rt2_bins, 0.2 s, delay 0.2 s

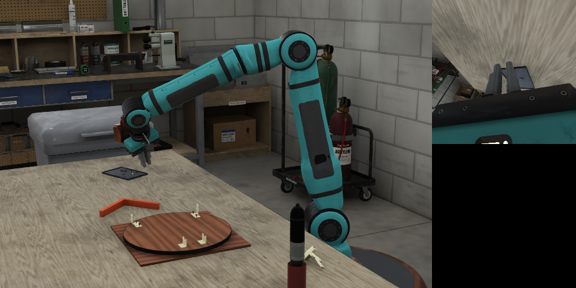R 582 -329 82, -24 -42 -87, 92 17 -34, 10. Camera 1220 1724 644, -39 -89 -23, -91 41 -2

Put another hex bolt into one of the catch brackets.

0 127 102 128 113 118 107 232
